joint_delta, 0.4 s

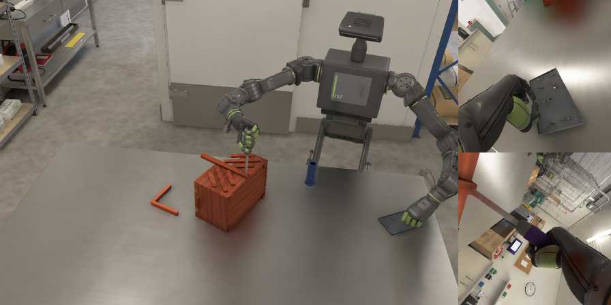R joints 81 39 -51 48 -60 54 34, 744 -284 1127, 97 17 -16, -19 97 -13, 0, tips 35 64 103, 20 36 70, 6 35 69, -9 32 64, -21 38 54. L joints 38 49 -31 73 83 -67 -38, 536 343 784, -7 -8 -99, -75 66 0, 0, tips 18 -36 106, 19 -59 108, 6 -43 74, -10 -40 66, -22 -39 60. Torso joints 368. Base. Camera 1996 96 2090, -76 -27 -60, -34 94 1

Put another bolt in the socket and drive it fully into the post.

R494497501495502500492500t499502500i502508488m500509490r500511487l501499500 L501499499499500500500499t500500500m500500500r500500500l500500500 B500500500
